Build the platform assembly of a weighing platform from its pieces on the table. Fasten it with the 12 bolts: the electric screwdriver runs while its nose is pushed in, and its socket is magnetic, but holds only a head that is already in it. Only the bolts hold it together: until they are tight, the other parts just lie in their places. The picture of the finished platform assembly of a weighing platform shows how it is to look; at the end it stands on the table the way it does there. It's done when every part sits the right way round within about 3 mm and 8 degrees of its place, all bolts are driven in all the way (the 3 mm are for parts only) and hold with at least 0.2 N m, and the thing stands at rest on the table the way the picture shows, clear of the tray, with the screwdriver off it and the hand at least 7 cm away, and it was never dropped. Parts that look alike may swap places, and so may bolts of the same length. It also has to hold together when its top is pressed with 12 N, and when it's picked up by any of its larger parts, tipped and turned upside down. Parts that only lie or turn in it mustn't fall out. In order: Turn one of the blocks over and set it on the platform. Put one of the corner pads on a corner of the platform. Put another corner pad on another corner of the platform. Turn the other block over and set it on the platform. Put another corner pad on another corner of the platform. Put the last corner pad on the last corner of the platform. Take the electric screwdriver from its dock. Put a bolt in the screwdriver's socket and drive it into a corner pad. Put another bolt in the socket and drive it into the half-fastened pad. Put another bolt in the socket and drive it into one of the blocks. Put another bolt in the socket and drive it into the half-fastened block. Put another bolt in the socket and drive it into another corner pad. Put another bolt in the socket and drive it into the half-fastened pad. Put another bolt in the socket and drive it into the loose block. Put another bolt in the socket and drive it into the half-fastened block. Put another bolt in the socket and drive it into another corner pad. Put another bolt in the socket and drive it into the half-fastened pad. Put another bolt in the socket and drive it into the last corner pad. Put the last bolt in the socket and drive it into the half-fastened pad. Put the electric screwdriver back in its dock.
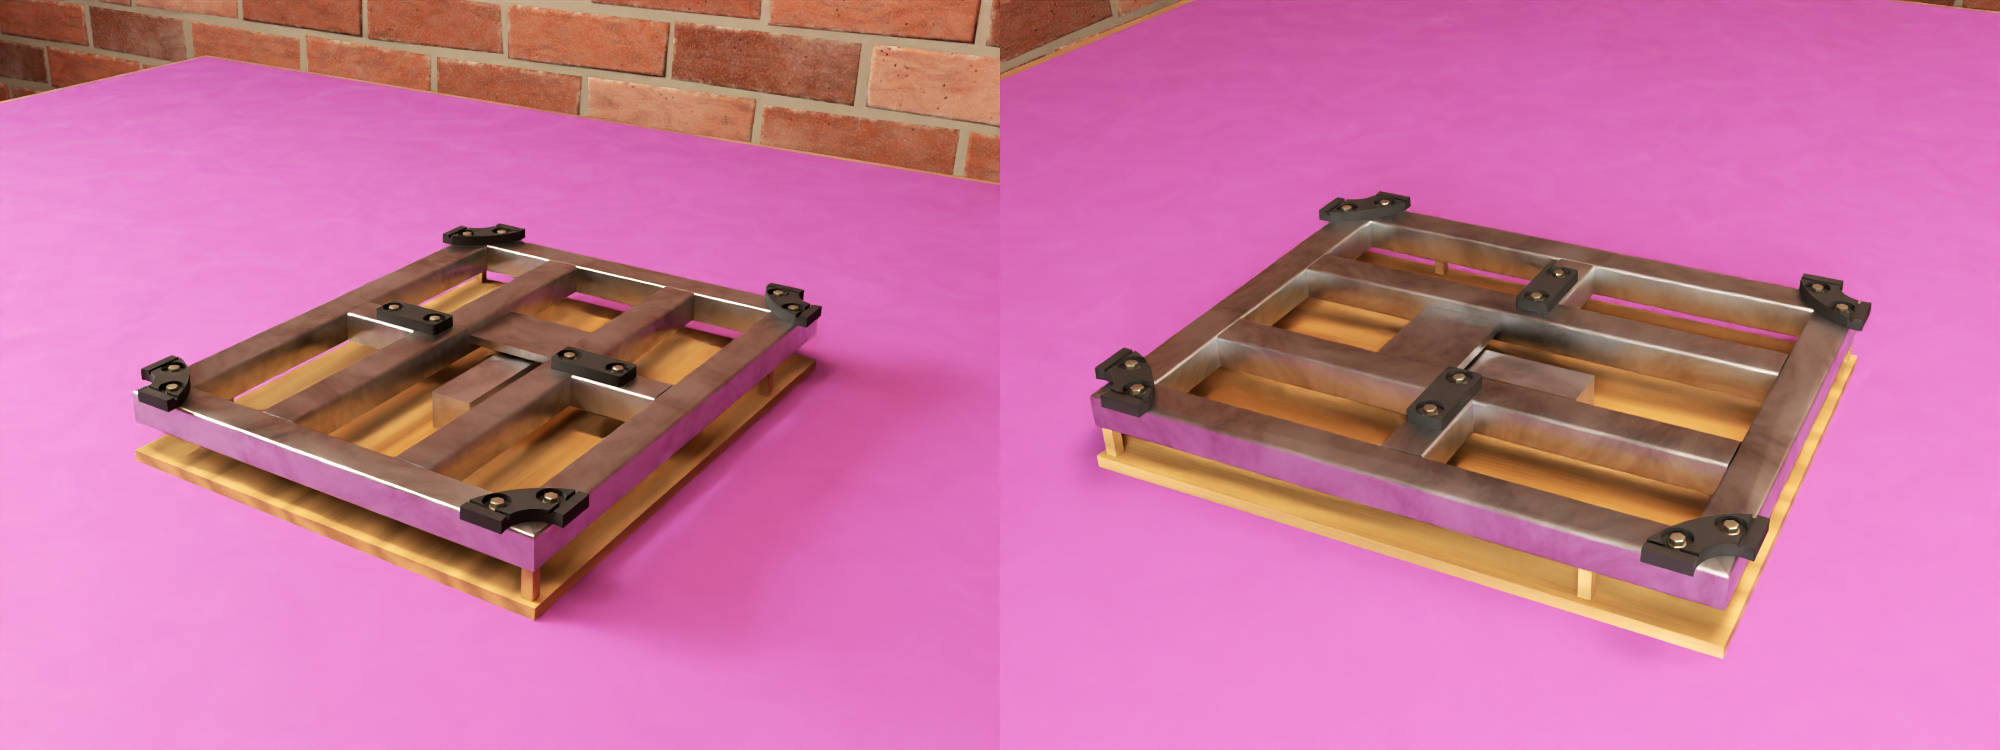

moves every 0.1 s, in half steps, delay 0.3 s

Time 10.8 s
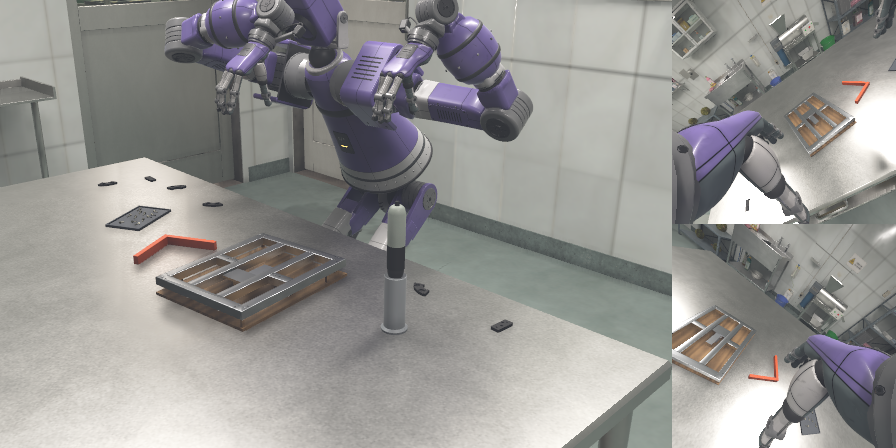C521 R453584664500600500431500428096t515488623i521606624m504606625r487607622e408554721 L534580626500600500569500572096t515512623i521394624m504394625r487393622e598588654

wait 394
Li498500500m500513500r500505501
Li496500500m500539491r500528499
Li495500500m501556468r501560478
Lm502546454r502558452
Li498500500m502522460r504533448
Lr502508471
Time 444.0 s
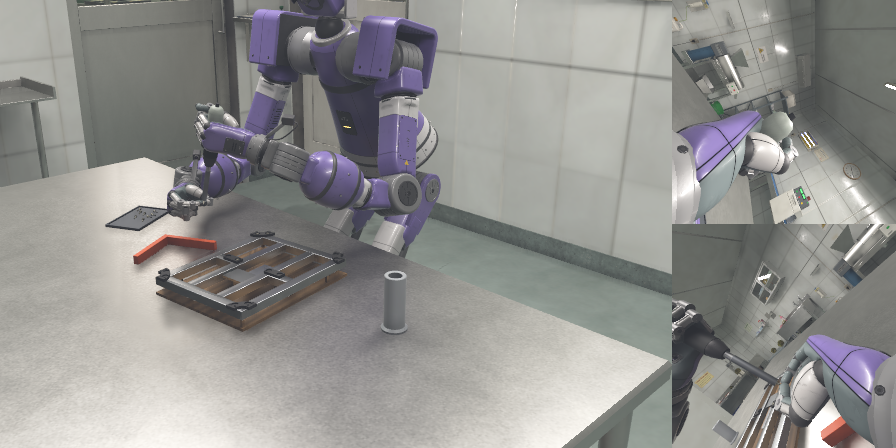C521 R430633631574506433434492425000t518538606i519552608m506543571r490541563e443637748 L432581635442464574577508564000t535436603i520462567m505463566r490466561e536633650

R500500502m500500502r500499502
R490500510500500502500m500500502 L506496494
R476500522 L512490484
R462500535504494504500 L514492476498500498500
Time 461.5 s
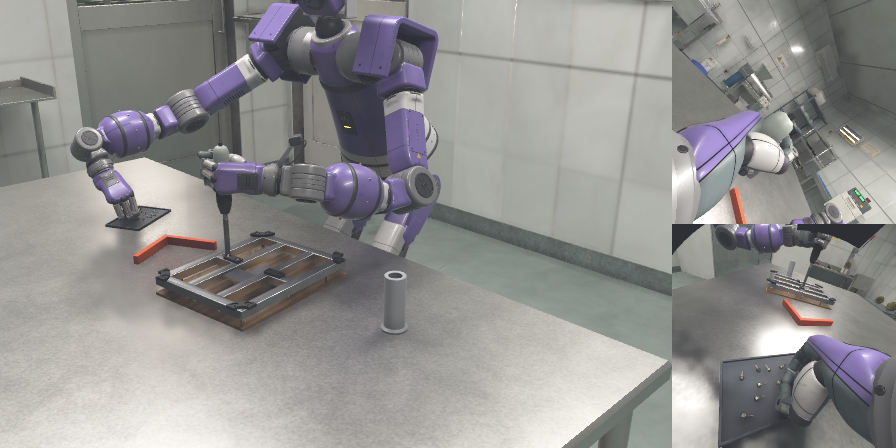C521 R376660682523596515554500416000t517539606i519552608m507543570r490541563e403604741 L436601610428495569569503573000t535436603i520462567m505463566r490466561e544627639

R516438484508510490500 L498514504m500490493
R532438466512518480500 L498516502
R545450451516526472500 L498514500
R557464441520534466500 Lr500491490
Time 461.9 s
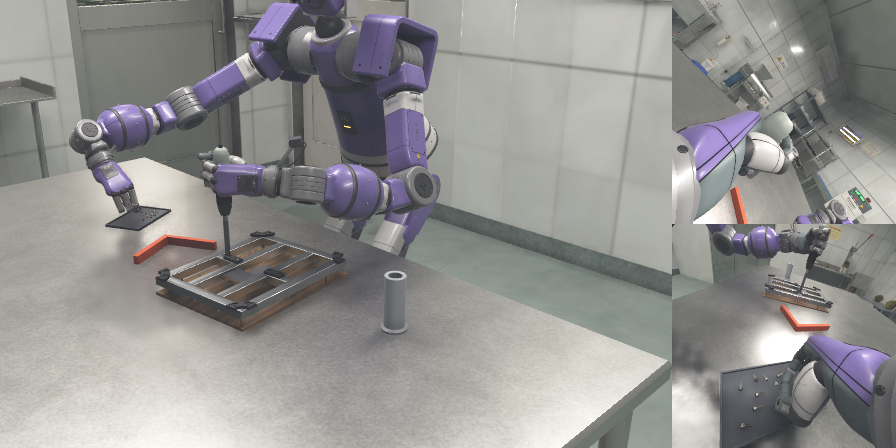C521 R378653681525595516553500415000t517539606i519552608m507543570r490541563e402602743 L436602610428495569569504573000t535436603i520462567m505463566r490466561e543627640

R561478435519538460500
R563488435517540456500
R567492437515540456500
R565492439511538456500
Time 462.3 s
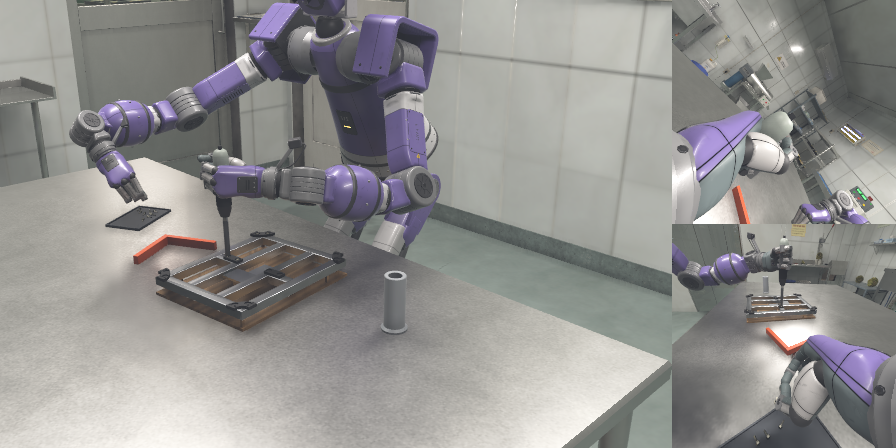C521 R389642671549585519534502406000t517539606i519552608m507543570r490541563e402602739 L436603610428496569569504573000t535436603i520462567m505463566r491466561e543627640

R565494439507540454500e530542506 Li500491490
R567494439503540454500
R569496441501540452500
R567496443497542452500 L500510500r499491491
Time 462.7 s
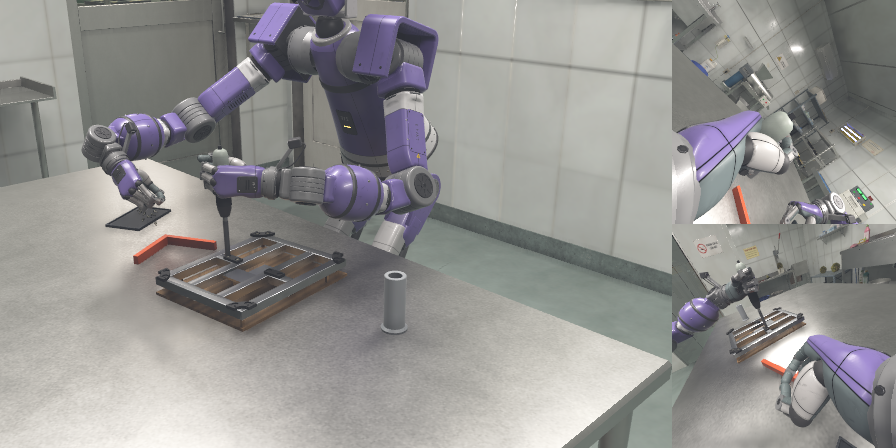C521 R404639657578562508506505400000t517539606i519552608m507543570r490541563e408608734 L436603610428496569569504573000t535436603i520462567m505463566r491466561e543627640

R565498445495542452500
R555498453491538458500
R547498459492532464500 Li501491490
R540500467492524472500
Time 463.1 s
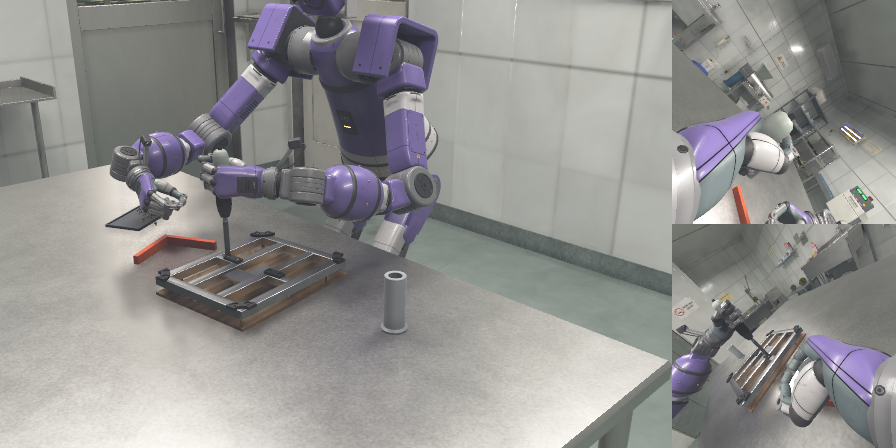C521 R419637643593531482478508403000t517539606i519552608m507543570r490541563e417619737 L436604610428496569569504573000t535436603i520462567m505463567r491466561e543628640

R530498476494516482500
R518500484496510490500
hold
R500502498500500500500
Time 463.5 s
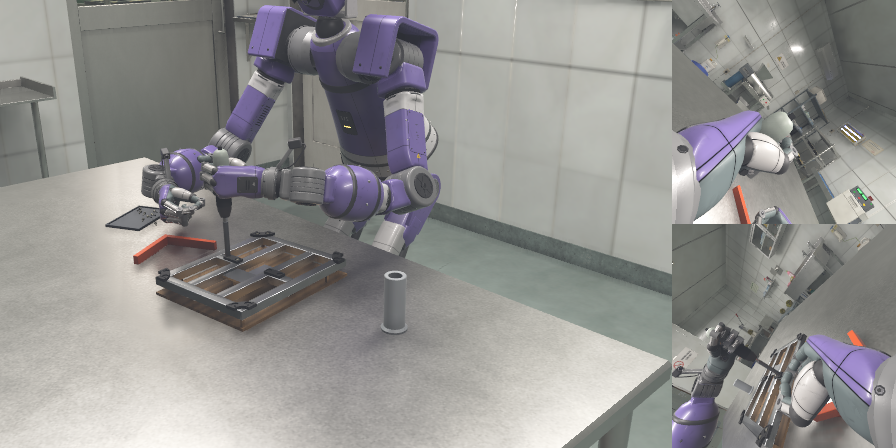C521 R429635634592506461461510409000t517539606i519552608m507543570r490541563e430630740 L436604610428496569569504573000t535436603i520462567m505463567r491466561e543628640

Li502491490
R500500500 L500510500
Lr498491490
hold
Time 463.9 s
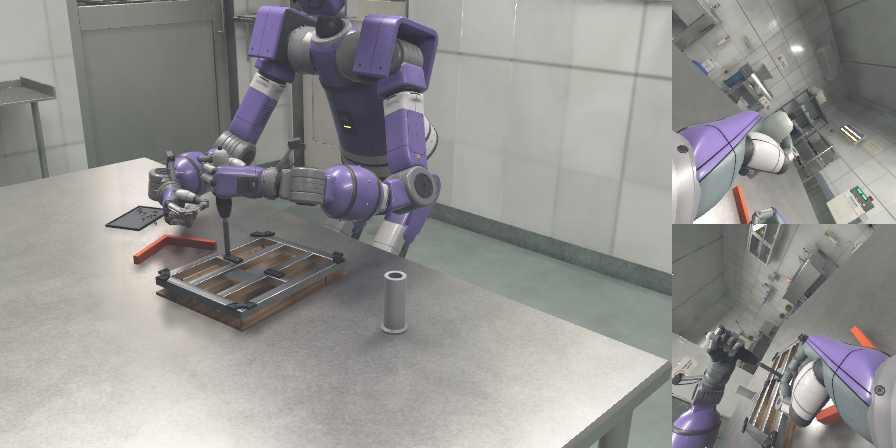C521 R430635632591503458458510410000t517539606i519552608m507543570r490541563e433631739 L436604610427496569569504573000t535436603i520462567m505463567r491466561e543628640

hold
L500510500
Lm500490492
Li501491490
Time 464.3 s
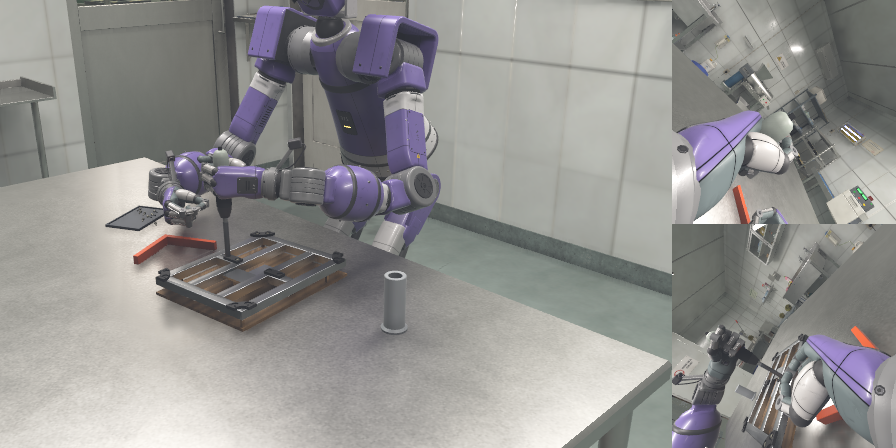C521 R431635632591503458458510410000t517539606i519552608m507543570r490541563e433631739 L436604610428496569569504573000t535436603i520462567m505463567r490466561e543628640

Lr499491491
L500510498
hold
hold
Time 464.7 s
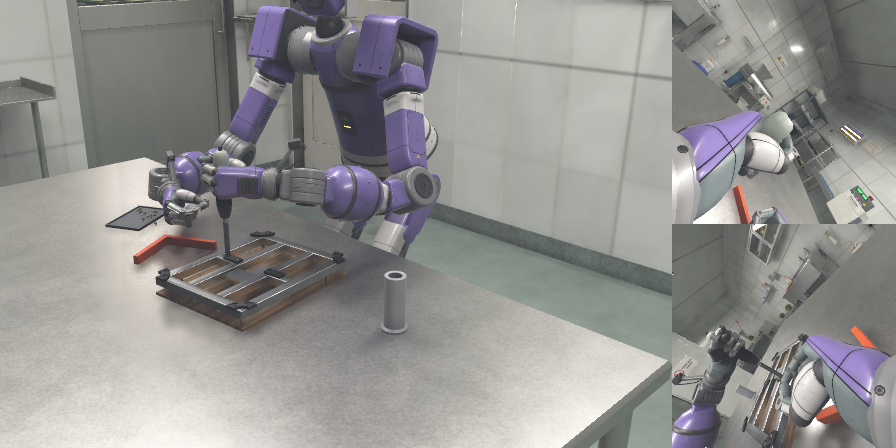C521 R431635632591503458458510410000t517539606i519552608m507543570r490541563e433631740 L436604611428496569569504573000t535436603i520462567m506463566r490466561e543628640

Lr500491490
hold
hold
hold
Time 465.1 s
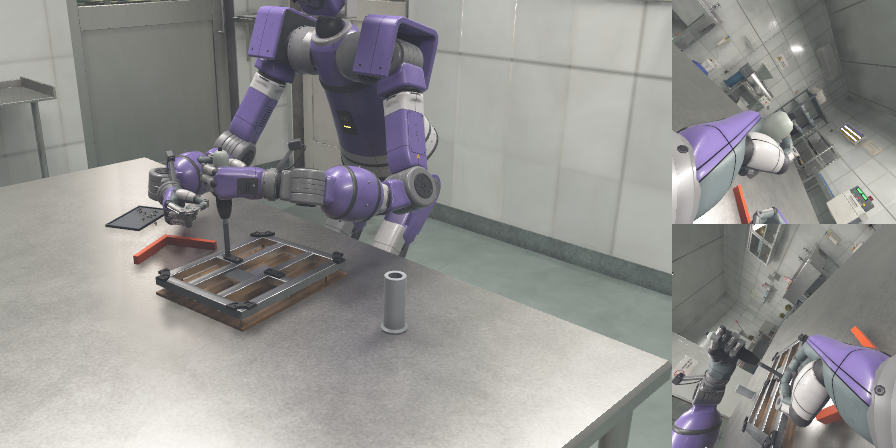C521 R431635633591503458458510410000t517539606i519552608m507543570r490541563e433631740 L436604610428496569569504573000t535436603i520462567m506463566r490466561e543628640

Li500491490
hold
hold
hold
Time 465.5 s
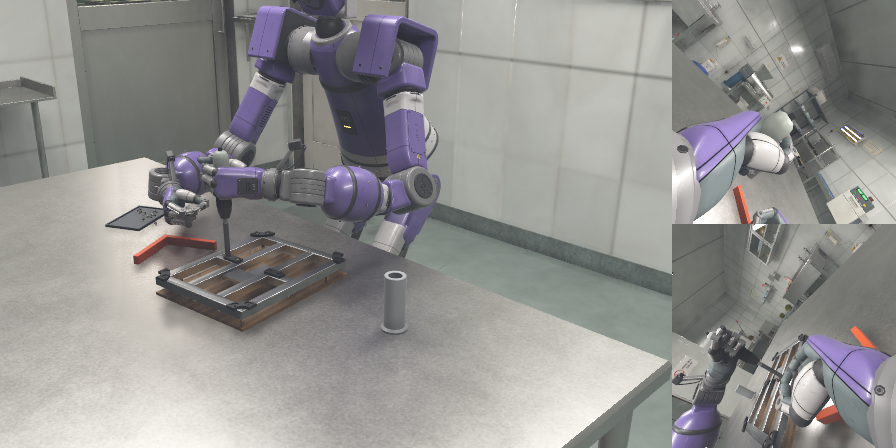C521 R431635632591503458458510410000t517539606i519552608m507543570r490541563e433631739 L436604610427496568568504573000t535436603i520462567m506462567r491466562e543628640

hold
hold
hold
Li501491490r499491491
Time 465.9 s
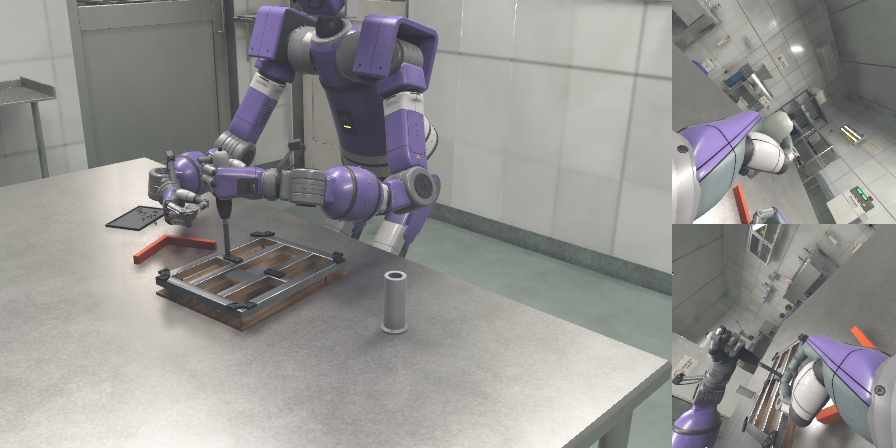C521 R431635632591503458458510410000t517539606i519552608m507543570r490541563e433631740 L436604610427496569569504573000t535436603i520462567m506463566r491466561e543628640

hold
hold
hold
hold
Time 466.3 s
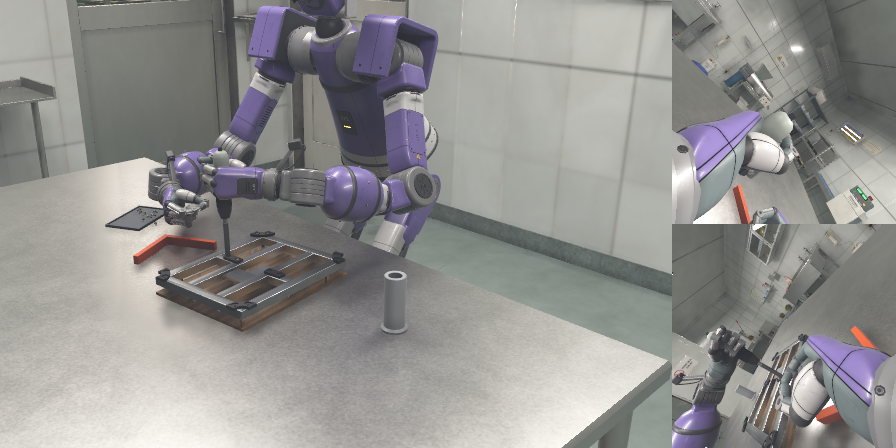C521 R431635632591503458458510410000t517539606i519552608m507543570r490541563e433631740 L436604610428496569569504573000t535436603i520462567m506463566r491466561e543628640

hold
hold
hold
hold
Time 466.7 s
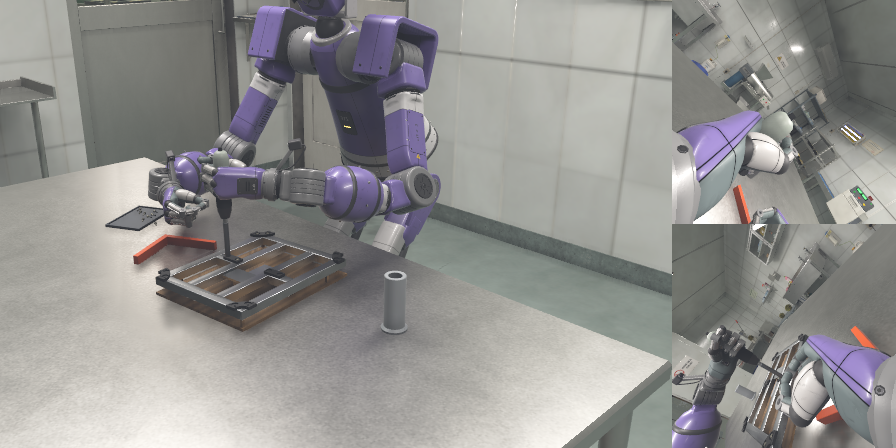C521 R431635632591503458458510410000t517539606i519552608m507543570r490541563e433631740 L436604610428496569569504573000t535436603i520462567m506463566r491466561e543628640

Li502491490
hold
hold
Lr498491490
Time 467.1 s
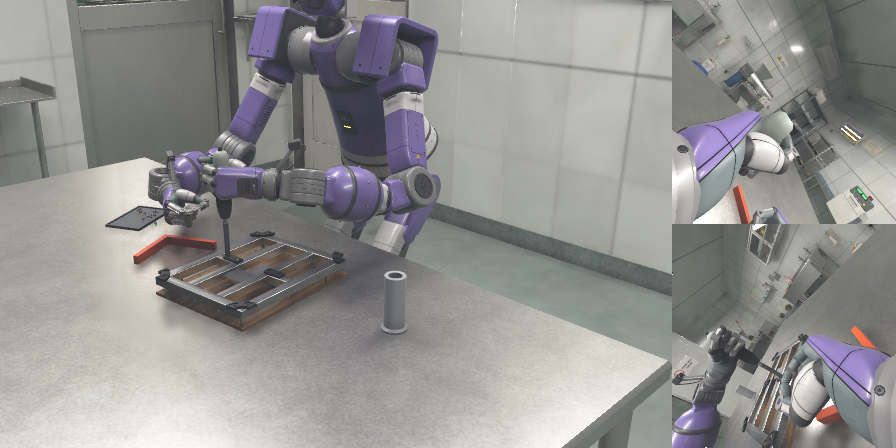C521 R431635632591503458458510410000t517539606i519552608m507543570r490541563e433631740 L436604610428496569569504573000t535436603i520462567m506463566r491466561e543628640

hold
hold
Li501491490
hold
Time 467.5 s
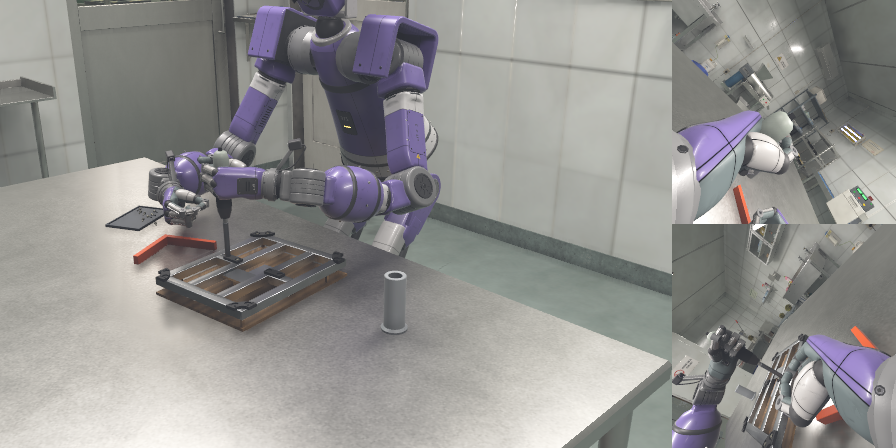C521 R431635632591503458458510410000t517539606i519552608m507543570r490541563e433631740 L436604610428496569569504573000t535436603i520462567m506463566r491466561e543628640

Lr499491490
hold
hold
hold
Lr500491490
Li500491490
hold
Lm499490493
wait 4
Li501491490
Lm500490493
hold
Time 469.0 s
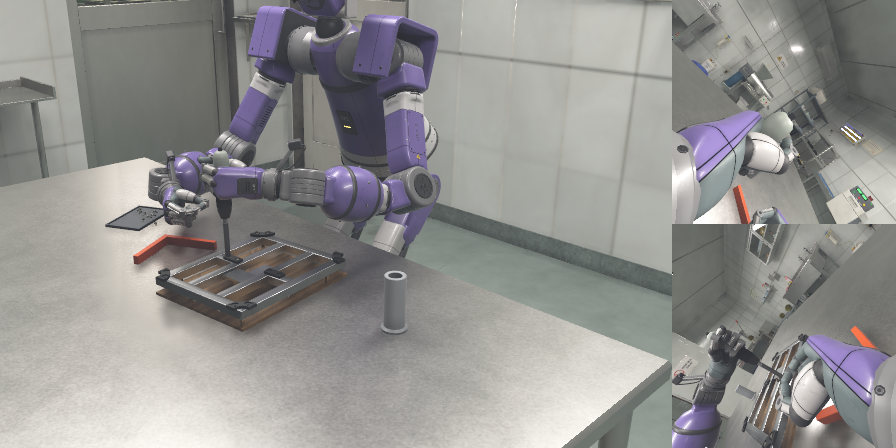C521 R431635632591503458458510410000t517539606i519552608m507543570r490541563e433631740 L436604610428496569569504573000t535436603i520462567m505463567r491466561e543628640

hold
Lr499491491
hold
Lm500490492
hold
Li502491490
hold
hold
hold
hold
hold
Li501491490
hold
Lr499491490
hold
hold
hold
Li500491490
hold
hold
hold
hold
hold
Li501491490
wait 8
Li502491490
hold
hold
hold
hold
hold
Li501491490
hold
hold
hold
hold
hold
Li500491490
hold
hold
hold
hold
hold
hold
Li501491490
hold
hold
Lm500490493
hold
hold
hold
hold
hold
Li502491490
hold
hold
hold
hold
hold
Li501491490
hold
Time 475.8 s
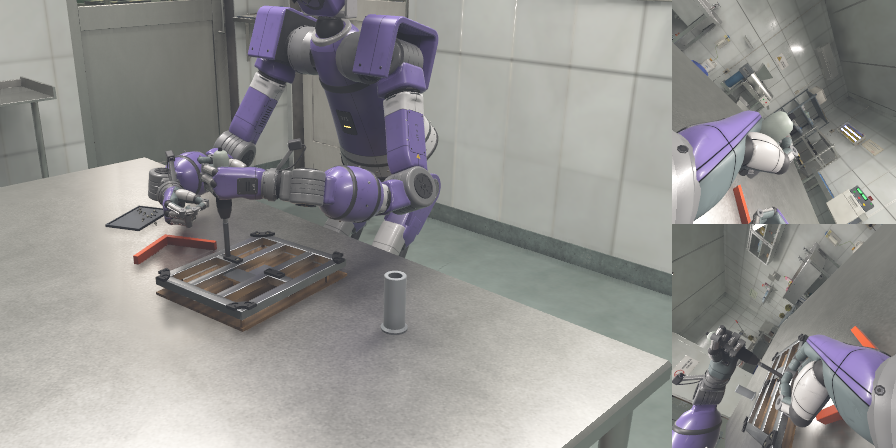C521 R431635632591503458458510410000t517539606i519552608m507543570r490541563e433631740 L436604610428496569569504573000t535436603i521462567m506463567r491466561e543628640

hold
hold
hold
Lm499490492
Li500491490
hold
hold
hold
Lm500490492
hold
hold
Li501491490
hold
hold
hold
hold
hold
hold
Li502491490
Lm500490493
hold
hold
hold
hold
Li501491490
hold
hold
hold
hold
hold
Li500491490
hold
hold
hold
hold
hold
Li501491490
Lm500490492
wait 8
Li502491490
hold
hold
hold
hold
hold
Li501491490
hold
hold
hold
hold
hold
Li500491490
hold
hold
hold
hold
hold
hold
hold
Li501491490m499490493
hold
hold
hold
hold
hold
hold
hold
Li502491490m500490492
hold
R492502506502502504500 L500506498
R482504516504504508500 L502500496
R470506530508508518500e475492542 L502492498
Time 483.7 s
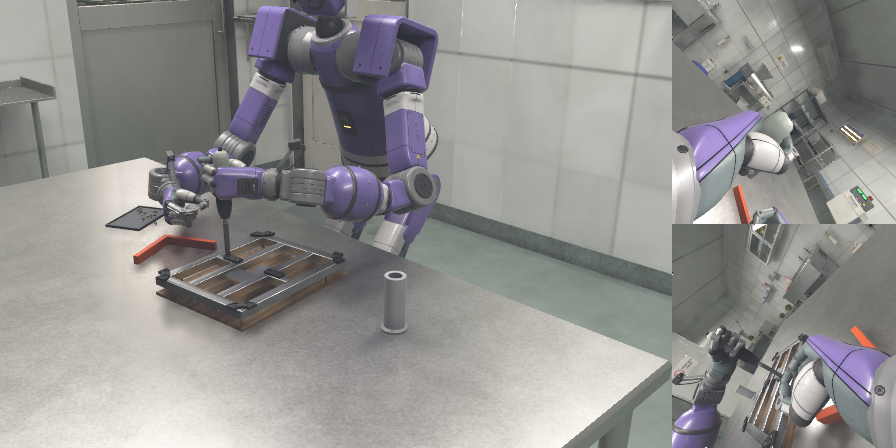C521 R431635632591503458458510410000t517539606i519552608m507543570r490541563e433631740 L436604610428496569569504573000t535436603i520462567m505463566r491466561e543628640

R459506541512512530500 L502486498
R449506553519516538500 L502468498500502502500
R447506557525520544500 L502448500m500490493e504482476
R443506561529522548500 L502432510500508504500i501491491
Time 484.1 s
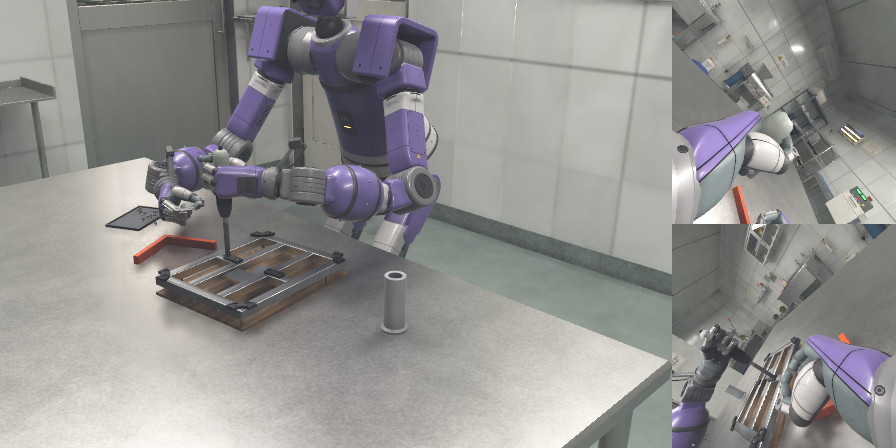C521 R427636636589511456455510411000t517539606i519552608m507543570r490541563e430631744 L436603610428496569569503573000t535436603i520462567m505463566r490466561e543627640

R445508561531522546500 L502422520504516510500
R445510561533520546500 L502416532508524516500
R443510559535520544500 L503418548510530522500
R443512559537522542500 L505426556512534524500
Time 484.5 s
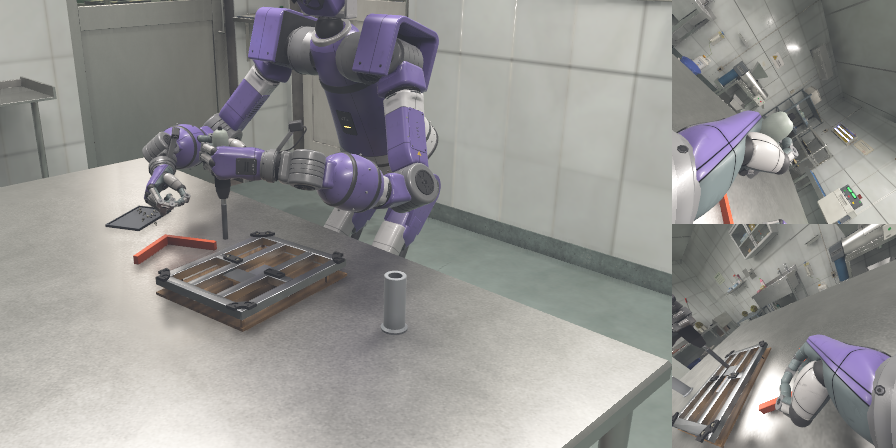C521 R413639649569551449437508422000t517539606i519552608m507543570r490541563e421624761 L437591611431492572572505569000t535436603i520462567m505463567r490466561e543625636

R443512559541522541500 L505436558512536522500
R445514555543522539500 L507450552510528516500
R445516551545522537500 L507458548508520512500
R451520547544522533500 L507468538506512506500i500491490
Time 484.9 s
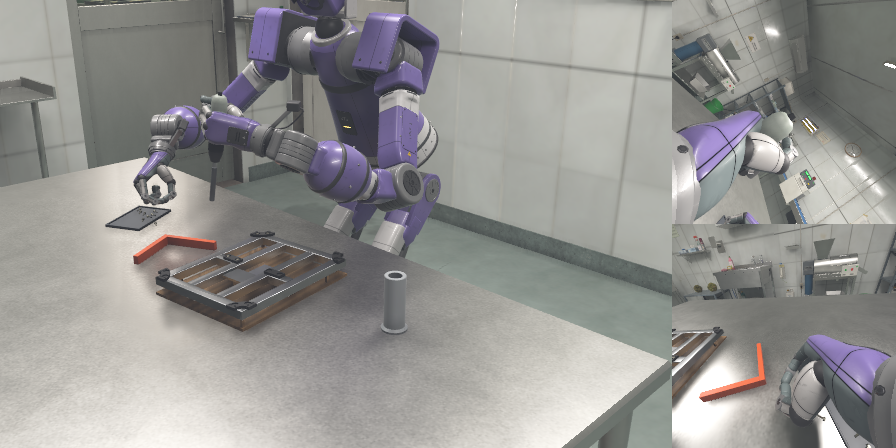C521 R400643663540581458424504435000t517539606i519552608m507543570r490541563e416617771 L438574622452476584585512552000t535436603i520462567m505463567r490466561e536624635

R457524541542520529500 L504476528
R462528533536516524500 L502484518
R472530522526510516500 L500494506498500502500
R482530514516506508500t501500500i500500499
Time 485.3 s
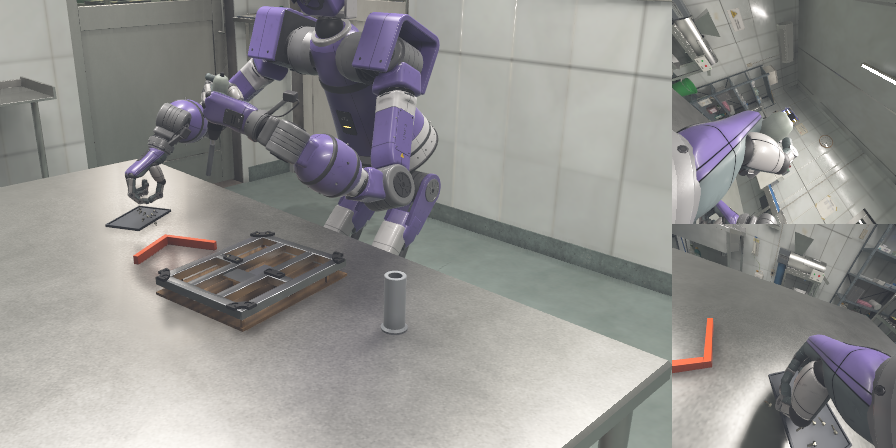C521 R387647675511598483413501450000t517539606i519552608m507543570r490541563e413614770 L440565632465467588590516541000t535436603i520462567m505463567r490466561e531625636

R494528508508502504500t501498500i500503500m500500502r500500501 Li501491490m501490492
R500522504t500496500i499506500r500500503 L502498500
Ri499506500m500500502
R500502500m500500502
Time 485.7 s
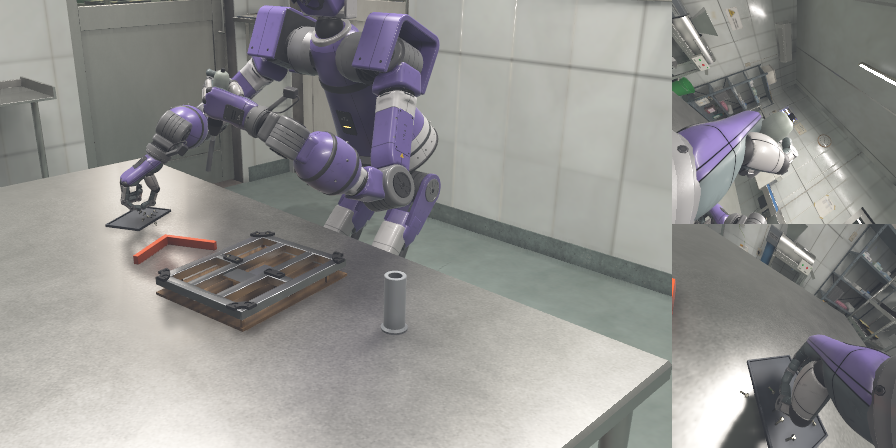C521 R381653680500600499410500457000t518539606i519552608m507543570r490541563e412615766 L440564633466467588590517541000t535436603i520462567m505463567r490466561e531625637

Ri500502500
Li502491490m500490493
hold
hold
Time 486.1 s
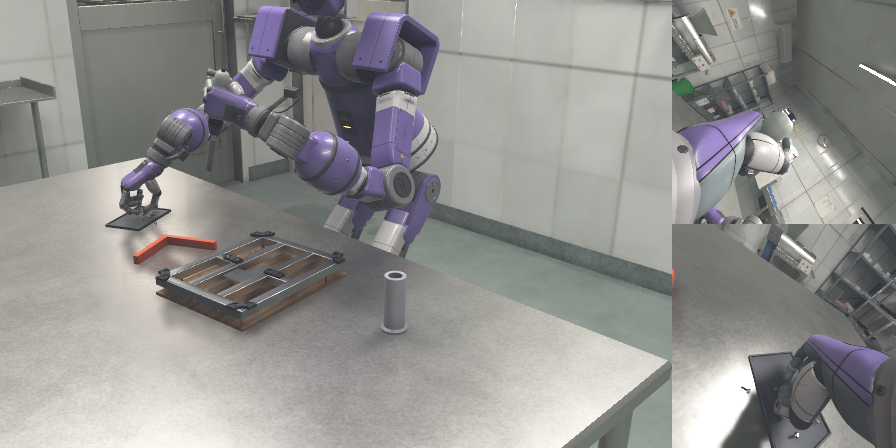C521 R381656680500600500410500456000t517536606i518559608m507543574r490541566e413615766 L440564633466467588590517541000t535436603i520462567m506463566r490466561e531625637

hold
Lm499490492
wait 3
R500502498 Li501491491m500490493
R504508492
R508514486
R506514490
R502514496500502500500
R500512500
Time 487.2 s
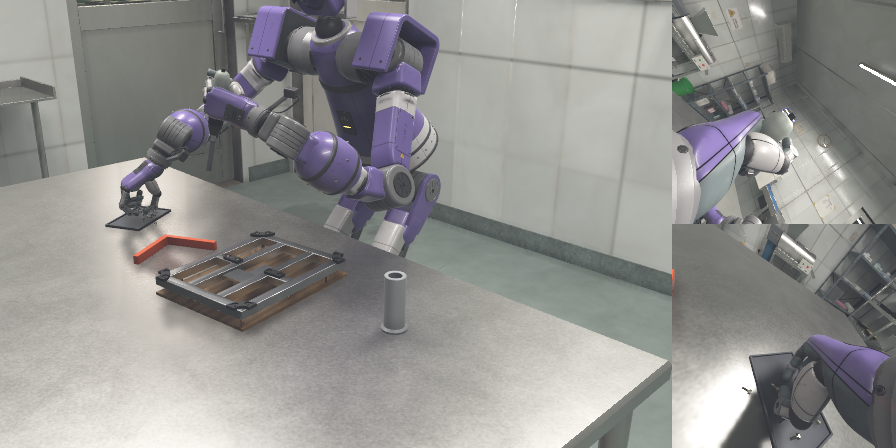C521 R382656680500600500410500456001t517535606i519559608m507543574r490541566e413616766 L440564633465467588590517541000t535436603i520462567m505463566r490466561e531625637

R500510500
hold
hold
Rt500503501i500497501 Li500491490
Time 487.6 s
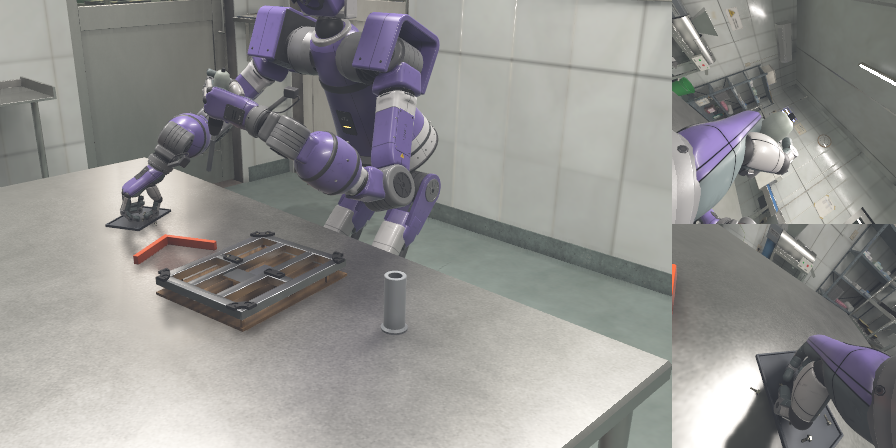C521 R382659678500600500410500457001t517535606i519559608m507543574r490541566e415617764 L440564633465467588590517541000t535436603i520462567m505463566r490466561e531625637

Rt500505501i500496501
Ri500495500
Rt500504500i500495500
Rt500503500i500496500
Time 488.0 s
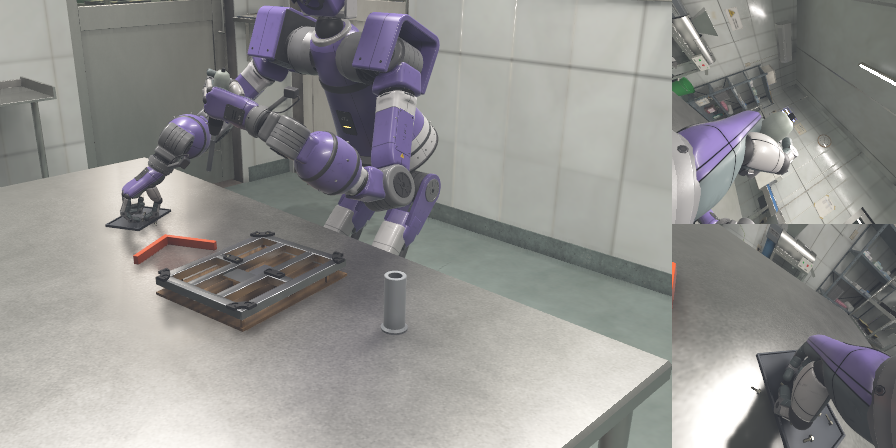C521 R382660678500600500410500457000t517536606i519558608m507543574r490541566e415617764 L440564633465467588590517541000t535436603i520462567m505463566r490466561e531625637

Rt500499499i500499500
Rt500500499i500499499m500500499r500500499 Li501491490
Rm500500498r500500498
Rt500502499i500498499
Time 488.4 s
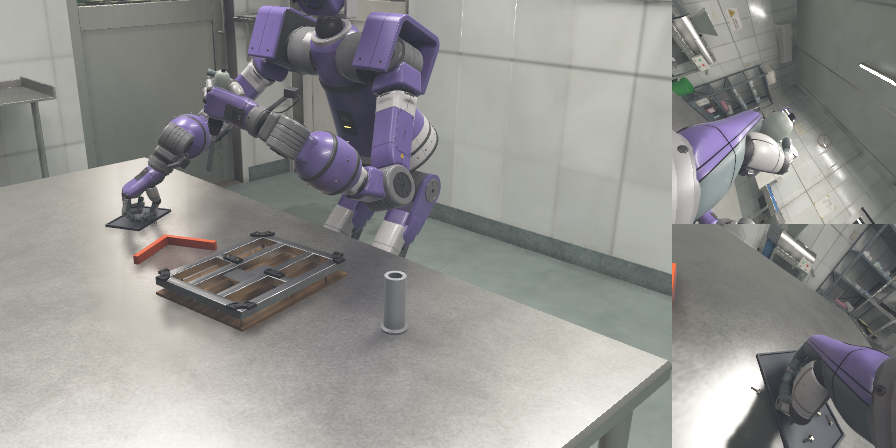C521 R382660678500600500410500457000t517540607i519554608m507543574r490541566e415617764 L440564633465467588590517541000t535436603i520462567m505463566r490466561e531625637

Rm500500498r500500498
Li502491491
hold
hold
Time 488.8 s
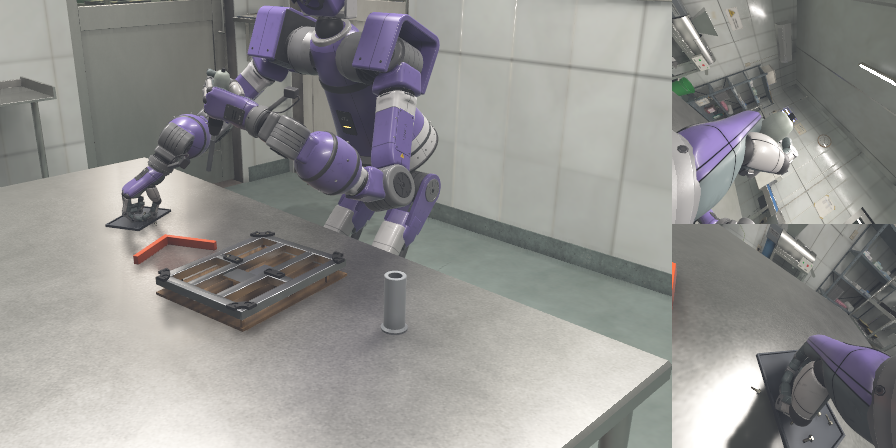C521 R382660678500600500410500457000t517540606i519553608m507543572r490541564e415617764 L440564633465467588590517541000t535436603i520462567m505463566r490466561e531625637

R502496500 L492502502
R502484500 L476508504500496498500
R500468500500496500500 L458514507502490498500e488502506
R502458496500488500500 L444520509504484496500
R510454490500476500500 L440522511504482496500
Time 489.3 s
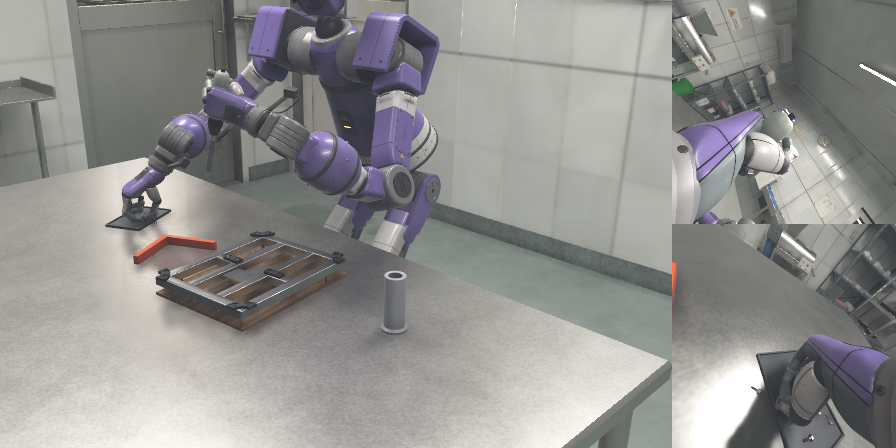C521 R382660678500600500410500457000t517540606i519553608m507543571r490541563e415617764 L440564633465467588590517541000t535436603i520462567m505463566r490466561e531625637

R518454482502464500500t500501500 L444522511502484496500
R526456474502452502500 L454518509502488496500
R534464466502442502500 L464514506i501491490
R539472461502436502500 L476508504
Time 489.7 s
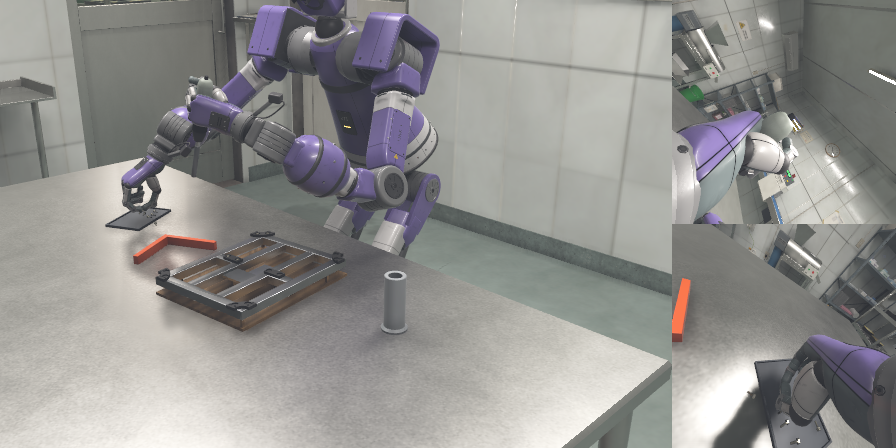C521 R383652677500600500414500449000t517540606i519553608m507543571r490541563e412615765 L429568635456466583585513550000t535436603i520462567m505463566r490466561e527626639

R541480461502436504500 L488502502
R543484459502434504500
R545486457502434506500
R545488457502436508500
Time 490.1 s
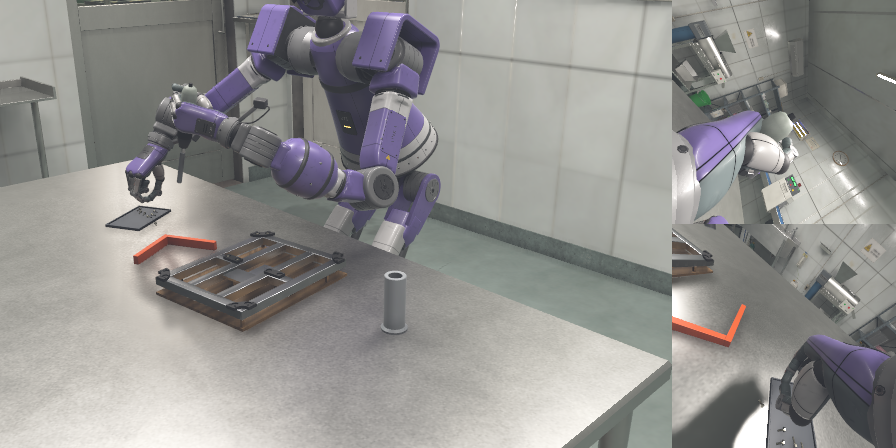C521 R390644670498600502442500418000t517540606i519553608m507543571r490541563e408610763 L420571636452465580583511555000t535436603i520462567m505463566r490466561e522627642

R547490457500434510500
R545492457498436512500 Lr500491491
R545492459498438514500
R545492459496438516500
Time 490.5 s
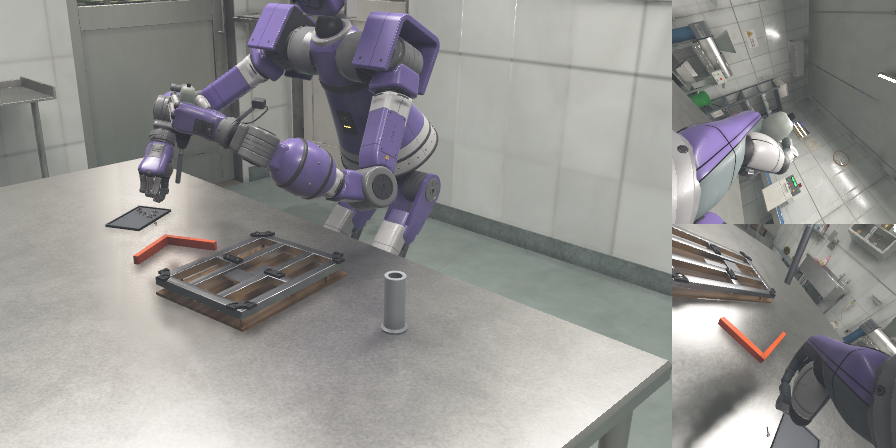C521 R398641662492600501481500402000t517540606i519553608m507543571r490541563e405607758 L420571636452465580583511555000t535436603i520462567m505463566r490466561e522627642

R547494459492436518500
R546494463488440520500 Li500491491r499491491
R544492465482442522500
R542492465478444522500
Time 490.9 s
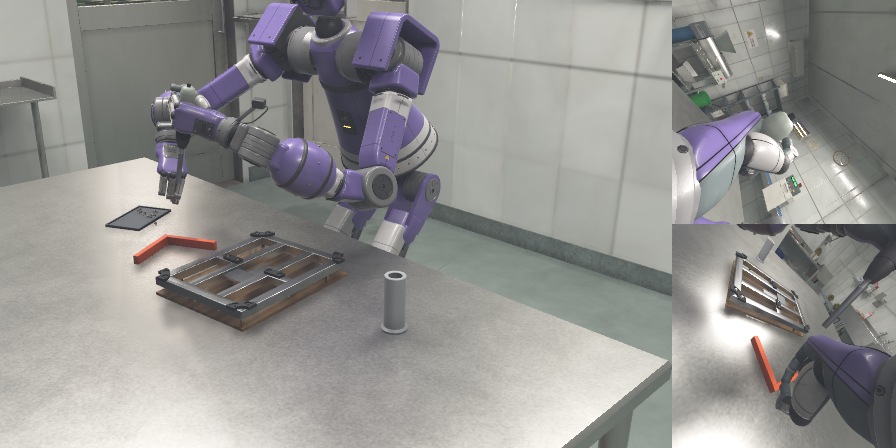C521 R409639651482598493535500406000t517540606i519553608m507543571r490541563e404606749 L420571636452465580583511555000t535436603i520462567m505463566r491466561e522627642

R538496469472448524500
R536498474466452526500 Lm501490492
R532498478458458527500e504510520 Li501491490
R528500480456466525500
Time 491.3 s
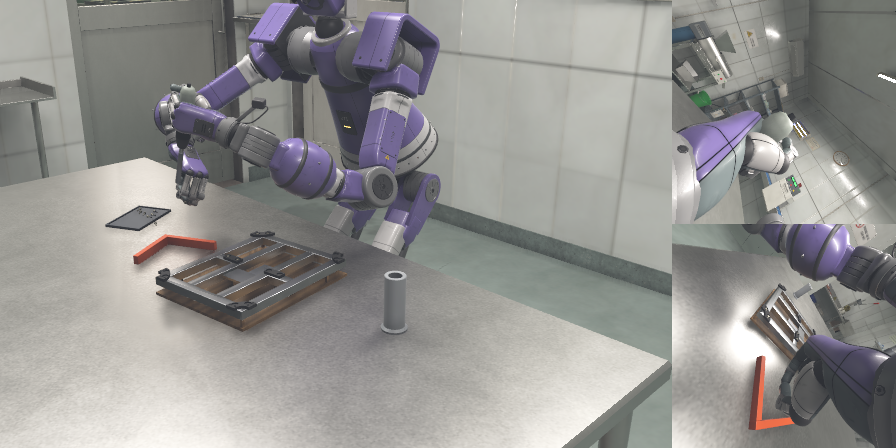C521 R419637643473592472572500431000t517540606i519553608m507543571r490541563e404605743 L420571636452465580583511555000t535436603i520462567m505463567r491466561e522627642

R524500484458478521500
R522500486466486514500
R518500486476494510500
R514500488486498504500 Lm500490492
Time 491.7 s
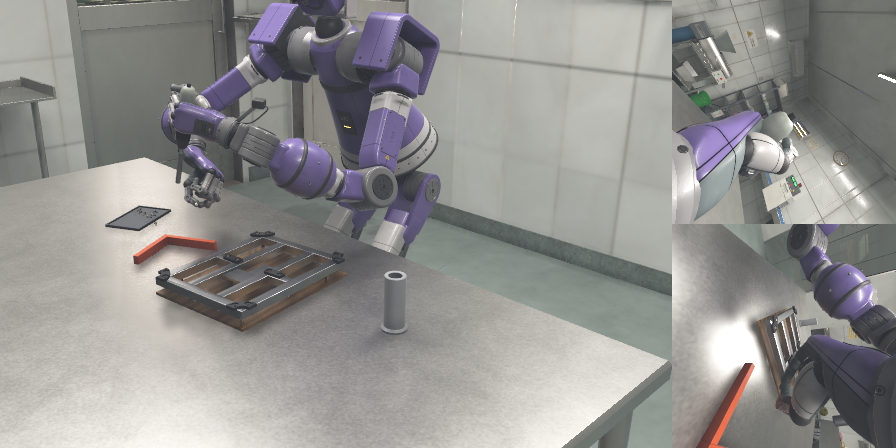C521 R425636636471573439590500457000t517540606i519553608m507543571r490541563e405608745 L420571636452465580583511555000t535436603i520462567m506463566r491466561e522627642

Li502491490
hold
R500500500 Lm499490493
hold
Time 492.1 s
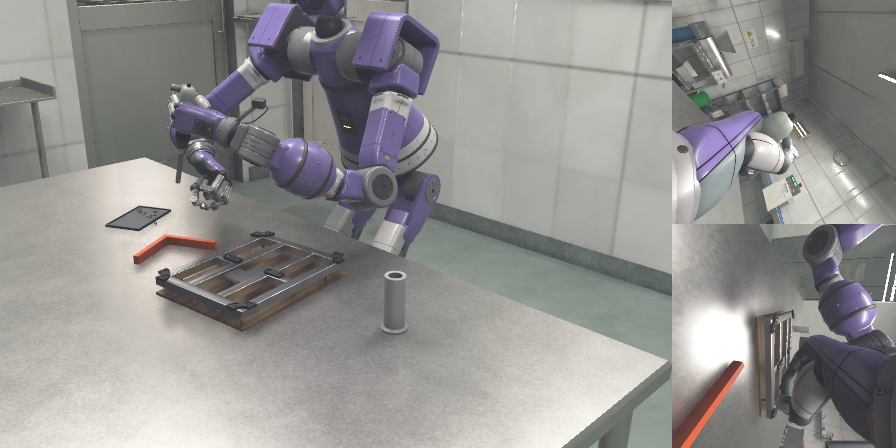C521 R429635632470558424593500463000t517540606i519553608m507543571r490541563e408612748 L420571636452465580583511555000t535436603i520462567m506463566r491466561e522627642

hold
hold
hold
hold
Li501491490
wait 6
Lm500490492
Li500491490
hold
hold
hold
hold
hold
Li501491491
hold
Lm501490493
hold
Li502491490
hold
hold
Lr499491490
